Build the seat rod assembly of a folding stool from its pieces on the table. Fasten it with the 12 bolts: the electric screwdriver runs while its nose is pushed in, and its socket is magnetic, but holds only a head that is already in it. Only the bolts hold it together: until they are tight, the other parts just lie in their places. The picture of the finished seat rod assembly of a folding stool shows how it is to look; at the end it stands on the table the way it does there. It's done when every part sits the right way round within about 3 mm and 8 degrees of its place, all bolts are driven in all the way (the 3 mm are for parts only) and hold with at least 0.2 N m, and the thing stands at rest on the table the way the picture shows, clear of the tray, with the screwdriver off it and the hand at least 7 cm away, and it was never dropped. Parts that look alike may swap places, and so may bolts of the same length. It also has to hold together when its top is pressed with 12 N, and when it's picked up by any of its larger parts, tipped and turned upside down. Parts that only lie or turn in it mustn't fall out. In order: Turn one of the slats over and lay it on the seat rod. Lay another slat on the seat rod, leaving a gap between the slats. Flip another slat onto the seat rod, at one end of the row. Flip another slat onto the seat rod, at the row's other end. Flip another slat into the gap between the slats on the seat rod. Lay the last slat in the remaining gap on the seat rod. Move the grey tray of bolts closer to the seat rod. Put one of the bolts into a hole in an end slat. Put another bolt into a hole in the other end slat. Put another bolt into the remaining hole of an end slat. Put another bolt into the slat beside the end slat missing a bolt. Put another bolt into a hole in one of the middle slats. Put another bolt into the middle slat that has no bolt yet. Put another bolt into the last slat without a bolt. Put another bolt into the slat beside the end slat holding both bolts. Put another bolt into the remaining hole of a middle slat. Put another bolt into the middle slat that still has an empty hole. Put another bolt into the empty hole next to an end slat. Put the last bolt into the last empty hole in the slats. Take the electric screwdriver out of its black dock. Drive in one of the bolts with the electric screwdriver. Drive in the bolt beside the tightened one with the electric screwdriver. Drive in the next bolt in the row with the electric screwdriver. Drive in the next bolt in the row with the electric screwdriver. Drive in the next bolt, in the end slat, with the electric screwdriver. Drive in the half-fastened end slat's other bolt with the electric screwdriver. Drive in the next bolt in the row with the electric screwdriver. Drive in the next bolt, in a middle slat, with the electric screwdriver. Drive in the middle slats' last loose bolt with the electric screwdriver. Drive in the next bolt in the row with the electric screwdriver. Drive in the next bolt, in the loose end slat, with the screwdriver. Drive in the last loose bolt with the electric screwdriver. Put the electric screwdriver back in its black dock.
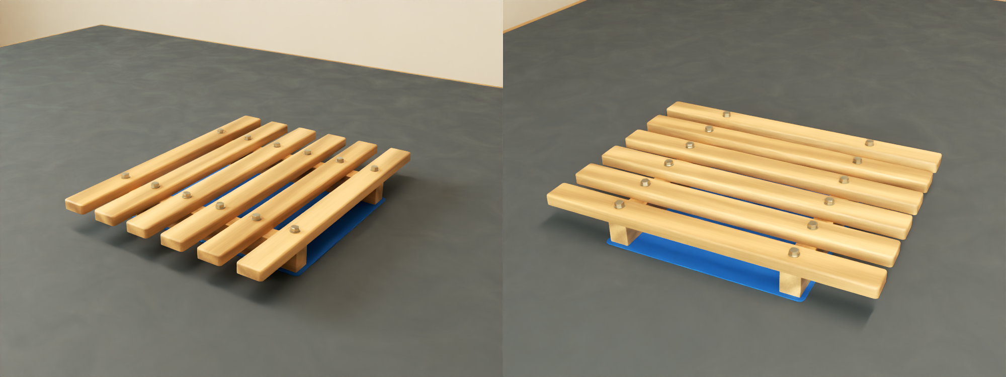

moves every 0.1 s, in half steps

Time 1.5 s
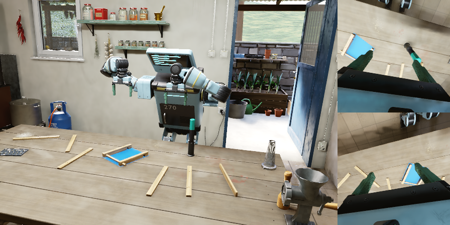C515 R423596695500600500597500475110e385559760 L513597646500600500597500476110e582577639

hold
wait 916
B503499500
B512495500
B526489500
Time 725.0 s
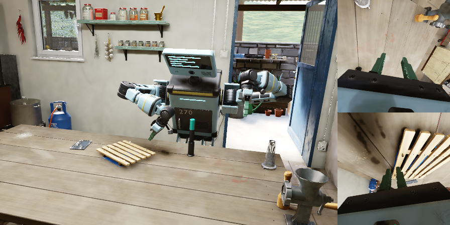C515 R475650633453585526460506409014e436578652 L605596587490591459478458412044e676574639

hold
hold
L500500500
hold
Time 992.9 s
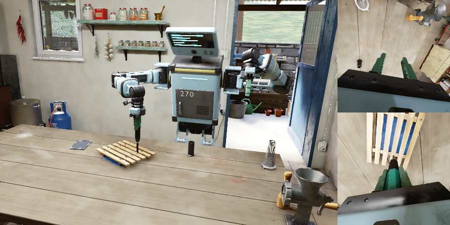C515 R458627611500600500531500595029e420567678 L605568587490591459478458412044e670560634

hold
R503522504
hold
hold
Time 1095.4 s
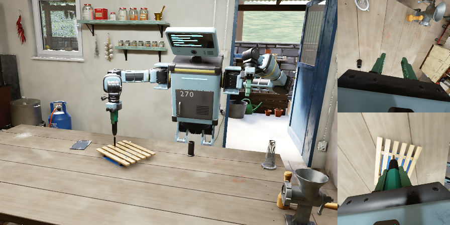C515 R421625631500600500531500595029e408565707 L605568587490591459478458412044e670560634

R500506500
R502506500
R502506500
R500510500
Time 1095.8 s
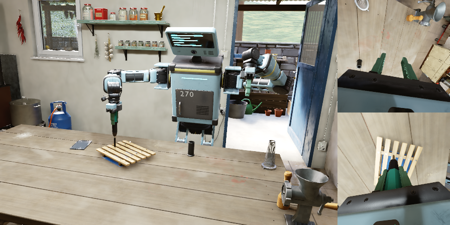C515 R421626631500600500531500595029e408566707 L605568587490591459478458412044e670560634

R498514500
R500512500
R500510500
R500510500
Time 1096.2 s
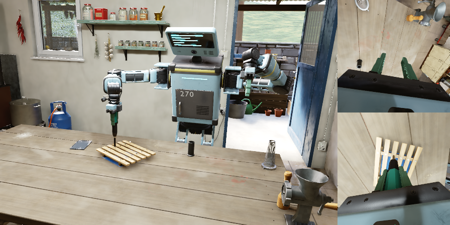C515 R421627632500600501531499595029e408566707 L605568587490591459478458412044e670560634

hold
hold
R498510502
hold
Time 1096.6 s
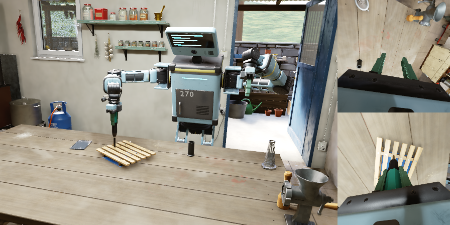C515 R421627632499600501531499595029e408566707 L605568587490591459478458412044e670560634

hold
hold
hold
R498512502
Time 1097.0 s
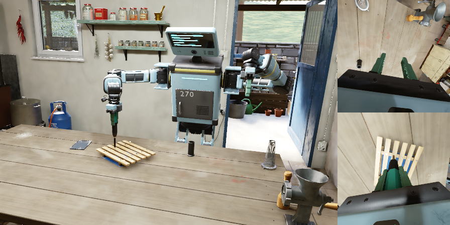C515 R421627631499600500531500595029e408566707 L605568587490591459478458412044e670560634

hold
hold
hold
hold
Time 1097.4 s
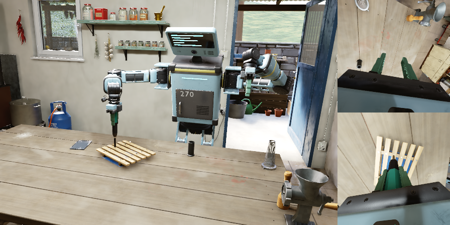C515 R421627631499600500531501595029e408566707 L605568587490591459478458412044e670560634

hold
hold
R499514496
hold
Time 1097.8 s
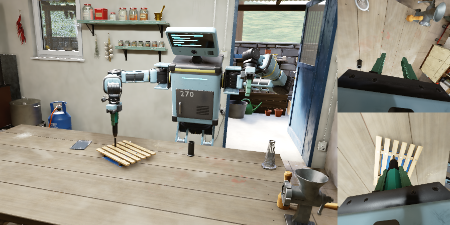C515 R421627631500600500531500595029e408566707 L605568587490591459478458412044e670560634

hold
hold
R502516498
hold
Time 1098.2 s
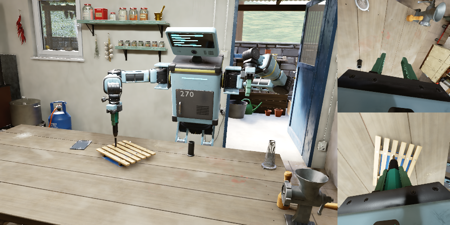C515 R422627631501600500531499595029e408566706 L605568587490591459478458412044e670560634

hold
hold
R502518502
hold
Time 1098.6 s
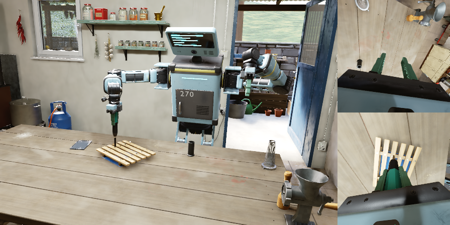C515 R422627632500600502531498595029e408566706 L605568587490591459478458412044e670560634

hold
hold
hold
hold
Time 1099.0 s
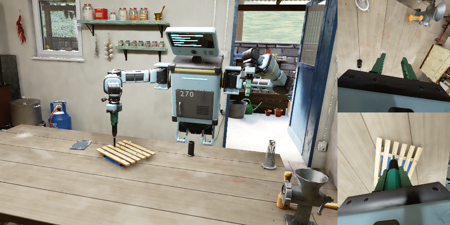C515 R421627632499600501531499595029e408566706 L605568587490591459478458412044e670560634

hold
hold
hold
hold
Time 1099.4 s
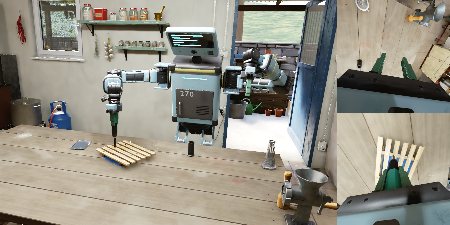C515 R421627631498600499531501595029e408566707 L605568587490591459478458412044e670560634

hold
R502520498
hold
hold
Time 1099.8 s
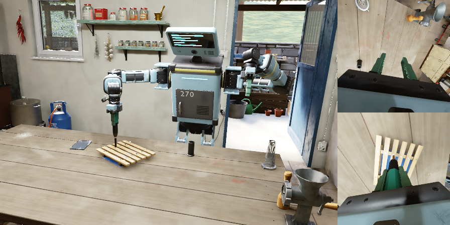C515 R422628631500600499531501595029e408566707 L605568587489591459478458412044e670560634

hold
hold
hold
hold
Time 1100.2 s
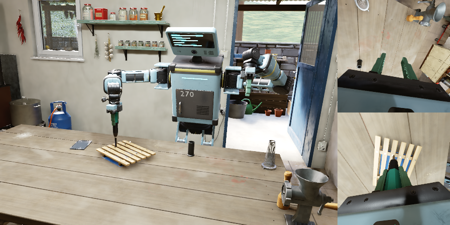C515 R422628631501600500531499595029e408566706 L605568587489591459478458412044e670560634

hold
hold
hold
hold
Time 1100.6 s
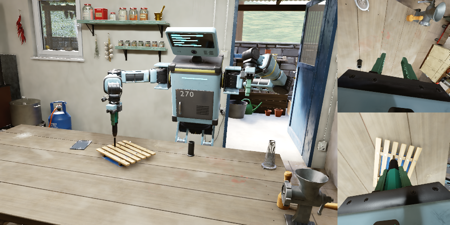C515 R421628632500600502531498595029e408566706 L605568587490591459478458412044e670560634

hold
hold
hold
hold
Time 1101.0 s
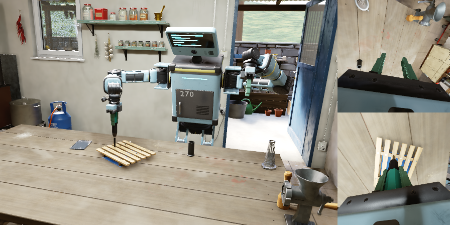C515 R421628632499600501531499595029e408566706 L605568587490591459478458412044e670560634

hold
hold
hold
hold
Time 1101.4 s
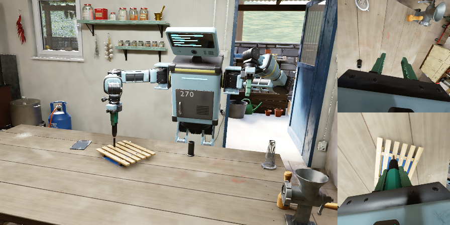C515 R421628632498600501531500595029e408566707 L605568587490591459478458412044e670560634

hold
hold
R494518501
hold
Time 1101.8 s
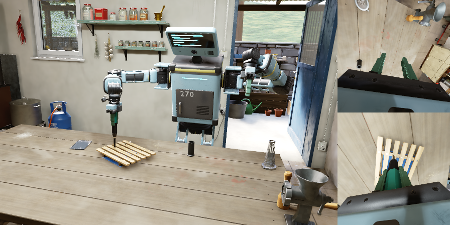C515 R421628631498600499531501595029e408566707 L605568587490591459478458412044e670560634

hold
hold
hold
hold
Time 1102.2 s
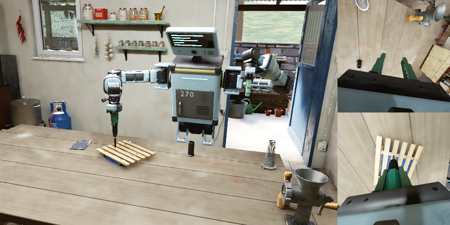C515 R421628631499600499531501595029e408566707 L605568587490591459478458412044e670560634

hold
hold
hold
hold
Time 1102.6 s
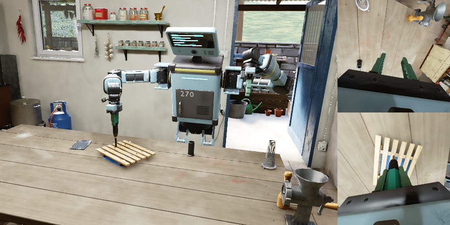C515 R422628631501600499531500595029e408566707 L605568587489591459478458412044e670560634

hold
hold
hold
hold
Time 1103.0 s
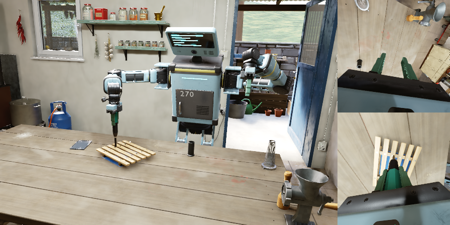C515 R422628632501600501531499595029e408566707 L605568587490591459478458412044e670560634

hold
hold
hold
hold
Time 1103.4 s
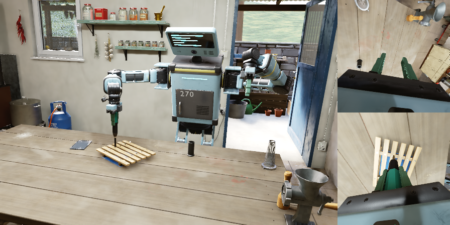C515 R422628632501600501531498595029e408566706 L605568587490591459478458412044e670560634

hold
hold
hold
hold
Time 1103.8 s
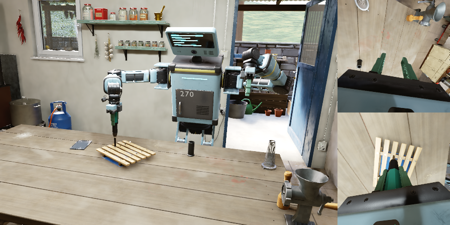C515 R421628632500600502531498595029e408566706 L605568587490591459478458412044e670560634

hold
hold
hold
hold
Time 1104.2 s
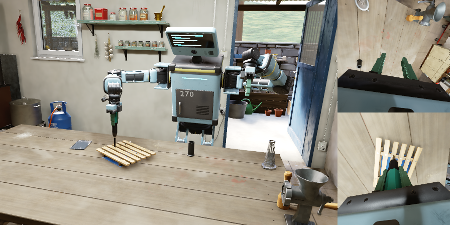C515 R421628632499600502531499595029e408566706 L605568587490591459478458412044e670560634

hold
hold
hold
hold
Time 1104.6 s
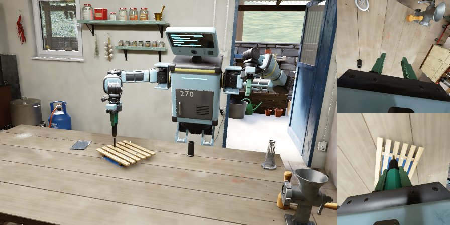C515 R421628631498600500531500595029e408566707 L605568587490591459478458412044e670560634

hold
hold
hold
hold
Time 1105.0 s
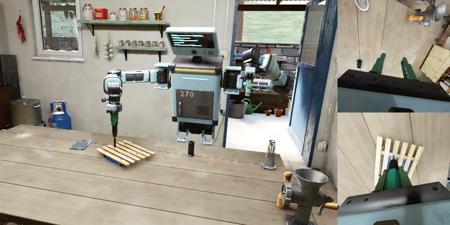C515 R421628631499600500531501595029e408566707 L605568587490591459478458412044e670560634

hold
hold
hold
hold
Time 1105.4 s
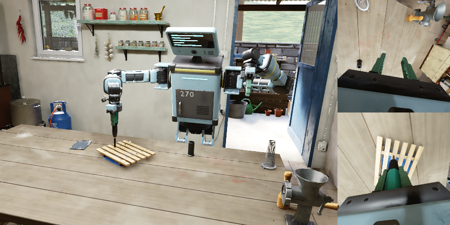C515 R421628631499600500531501595029e408566707 L605568587490591459478458412044e670560634

hold
hold
hold
hold
